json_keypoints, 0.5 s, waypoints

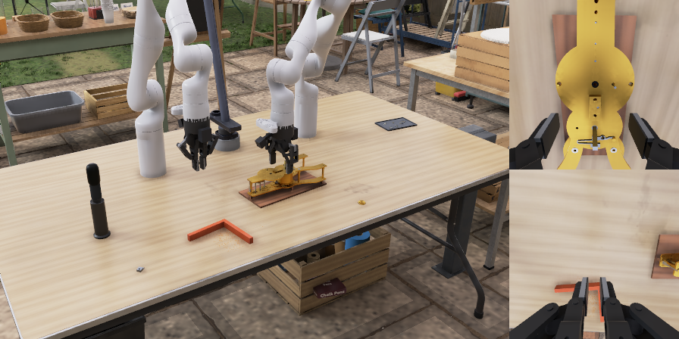R 408 -314 175, 0 0 -100, -7 100 0, 14. L 410 -25 94, -1 -1 -100, -100 -7 1, 80. Camera 1775 -953 876, -77 47 -44, 52 85 -1
{"right": {"points": [408.4, -314.0, 295.2, 409.4, -330.6, 175.1, 407.1, -296.7, 175.2]}, "left": {"points": [411.4, -24.2, 213.5, 360.0, -28.8, 94.2, 459.7, -21.5, 92.9]}}

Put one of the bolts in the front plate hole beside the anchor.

{"right": {"points": [408.3, -314.1, 295.3, 409.4, -330.7, 175.2, 407.0, -296.8, 175.3]}, "left": {"points": [403.0, 18.8, 249.2, 382.5, 14.6, 129.4, 421.5, 20.4, 129.0]}}
